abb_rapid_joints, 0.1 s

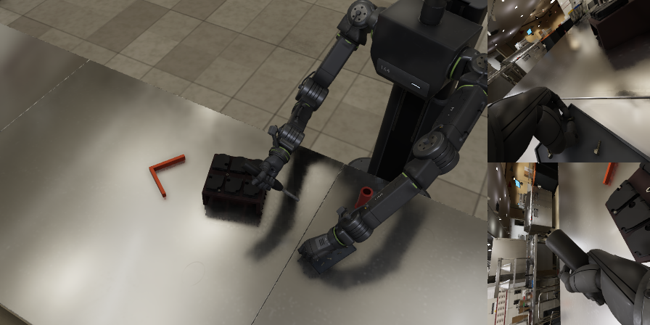R joints 39 7 -29 77 -1 -32 156, 733 -48 225, 72 65 24, 62 -45 -65, 0, tips 30 55 86, 16 30 60, 4 28 60, -7 25 56, -18 24 55. L joints 80 13 -134 37 -11 22 131, 687 121 1, -1 -15 -99, -85 52 -7, 3, tips 15 -28 90, 15 -51 92, 5 -36 62, -8 -34 55, -18 -33 50. Torso joints 695. Base. Camera 1361 515 1326, -45 -46 -76, -71 71 0
T_ROB_R: MoveAbsJ [38.6,6.6,-28.6,77.1,-0.8,-32.2,155.8], vmax, fine, tool0;
T_ROB_R: g_MoveTo 0.0;
T_ROB_R: Set_thumb [30.2,54.6,85.6];
T_ROB_R: Set_index [16.3,29.7,59.7];
T_ROB_R: Set_middle [4.3,28.4,59.5];
T_ROB_R: Set_ring [-7.4,24.8,56.4];
T_ROB_R: Set_little [-17.9,23.9,55.0];
T_ROB_L: MoveAbsJ [79.8,13.1,-134.0,37.5,-11.3,21.6,130.5], vmax, fine, tool0;
T_ROB_L: g_MoveTo 3.3;
T_ROB_L: Set_thumb [14.6,-27.8,90.4];
T_ROB_L: Set_index [15.1,-50.9,91.6];
T_ROB_L: Set_middle [5.4,-36.4,62.4];
T_ROB_L: Set_ring [-8.2,-33.9,55.2];
T_ROB_L: Set_little [-18.0,-32.6,49.8];
Set_torso [695.4];
Set_base [0.0,0.0,0.0];

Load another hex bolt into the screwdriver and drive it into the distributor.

T_ROB_R: MoveAbsJ [38.8,6.6,-28.7,77.1,-0.5,-32.6,155.7], vmax, fine, tool0;
T_ROB_R: Set_thumb [28.5,58.0,83.8];
T_ROB_R: Set_index [17.6,37.7,46.7];
T_ROB_R: Set_middle [3.7,37.4,47.5];
T_ROB_R: Set_ring [-8.5,36.6,43.2];
T_ROB_R: Set_little [-18.3,34.0,38.0];
T_ROB_L: MoveAbsJ [79.4,13.0,-133.7,37.2,-11.3,21.6,130.2], vmax, fine, tool0;
T_ROB_L: g_MoveTo 0.0;
T_ROB_L: Set_thumb [14.6,-31.8,90.3];
T_ROB_L: Set_index [15.1,-46.1,91.5];
T_ROB_L: Set_middle [5.3,-36.4,62.5];
T_ROB_L: Set_ring [-8.3,-33.9,55.3];
T_ROB_L: Set_little [-17.7,-32.6,49.7];
